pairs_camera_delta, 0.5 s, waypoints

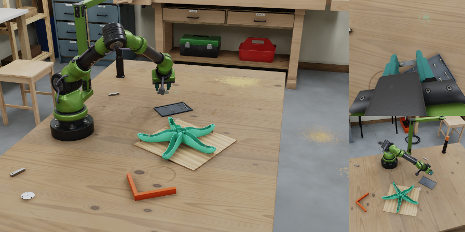R -53 -131 1913, -6 38 92, 99 -7 10, 39. Camera 809, -1 -90 -44

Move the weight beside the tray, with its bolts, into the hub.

position x=+25 y=+13 z=-34 rotation rx=-0.1 ry=+19.5 rz=+8.0 grip=-4
